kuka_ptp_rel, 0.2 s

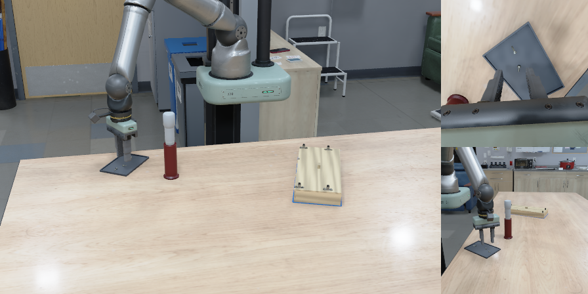R joints 61 52 14 98 -21 32 28, 380 -413 47, 0 0 -100, -88 -47 0, 36. Torso joints 563. Base. Camera 2040 -420 771, -90 17 -39, 19 98 0

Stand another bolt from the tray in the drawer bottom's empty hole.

PTP_REL {A1 -1.24, A2 -0.13, A3 -1.52, A4 -0.16, A5 2.25, A6 -0.29, A7 6.45}
